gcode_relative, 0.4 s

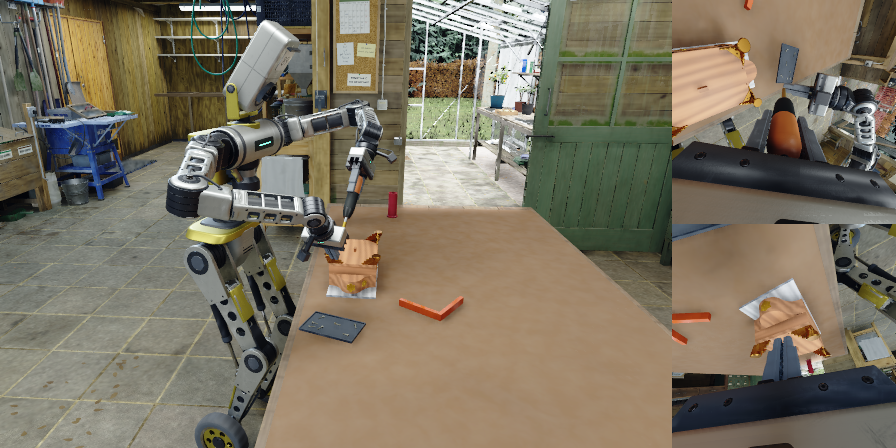R 422 -190 149, 3 64 -77, -100 5 0, 2. L 429 -49 291, -3 -66 -75, -10 -74 66, 34. Base. Camera 850 -1301 646, -34 88 -32, 93 36 0

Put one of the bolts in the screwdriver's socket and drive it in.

T1 G91 G1 X-0.4 Y1.8 Z3.2 A0.0 B0.0 C0.0 S0.0
T2 G91 G1 X0.0 Y0.0 Z0.0 A0.0 B0.0 C0.0 S23.7
